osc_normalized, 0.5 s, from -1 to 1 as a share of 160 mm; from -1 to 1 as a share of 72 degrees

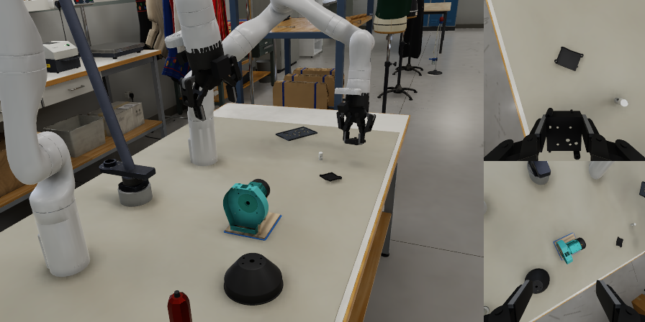R 380 -111 359, 0 25 -97, 39 89 23, 85. L 576 451 106, 0 -25 -97, -94 34 -9, 46. Camera 821 -890 605, -41 82 -39, 90 42 -6

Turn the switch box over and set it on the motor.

[0.165, 0.043, -0.114, 0.237, 0.159, -0.346, -0.32, -0.101, -0.618, 0.289, -0.247, 0.099, 0.216, 0.15]
